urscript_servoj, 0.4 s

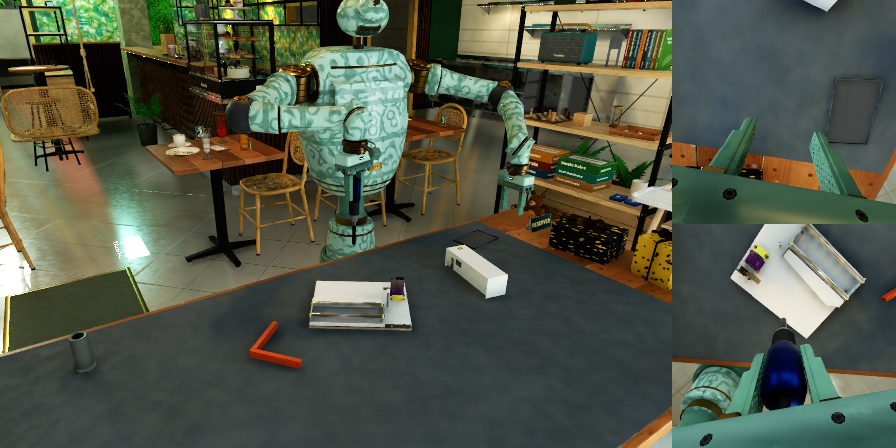R joints 80 56 -85 121 116 -108 81, 383 -234 1070, 0 0 -100, 33 -95 0, 35. L joints 77 55 -101 91 101 -77 148, 455 342 939, 2 0 -100, -100 4 -2, 57. Torso joints 449. Base. Camera 1427 -906 1505, -79 47 -39, 51 86 0
servoj([1.3999, 0.9702, -1.4810, 2.1053, 2.0228, -1.8849, 1.4061]) # right
rq_move(175) # right
servoj([1.3393, 0.9678, -1.7622, 1.5881, 1.7553, -1.3426, 2.5870]) # left
rq_move(122) # left
set_torso([0.449])
set_base([0.000, 0.000, 0.0000])

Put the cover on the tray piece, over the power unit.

rq_move(199) # right
servoj([1.2802, 0.8984, -1.7736, 1.6844, 1.4915, -1.2059, 2.3045]) # left
rq_move(31) # left
